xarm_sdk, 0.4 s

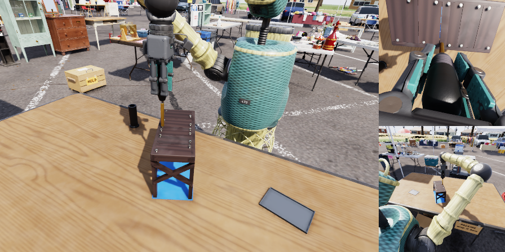R 748 -166 334, 1 -1 -100, 97 24 1, 33. Base. Camera 1244 162 564, -77 -36 -53, -45 89 5
arm.set_servo_cartesian([748.1, -165.5, 334.0, 179.4, 0.5, 103.8])
arm.set_gripper_position(251)
base.move(0.0, 0.0, 0.0)

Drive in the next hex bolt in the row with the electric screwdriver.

arm.set_servo_cartesian([748.2, -166.0, 326.5, 180.0, 0.4, 103.8])
arm.set_gripper_position(177)
base.move(0.0, 0.1, 0.0)
